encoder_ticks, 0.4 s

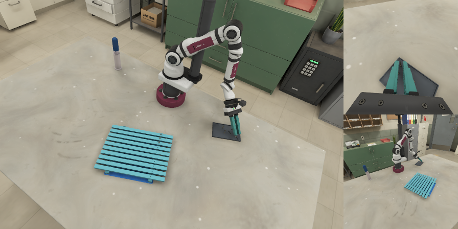R joints -101 44 130 -145 48 -18, 34 426 36, 38 60 -71, 84 -53 0, 11. Camera 809 435 902, -59 -30 -75, -54 84 9
895,2552,3531,396,2594,1845,11

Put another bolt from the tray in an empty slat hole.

898,2571,3523,382,2601,1855,11
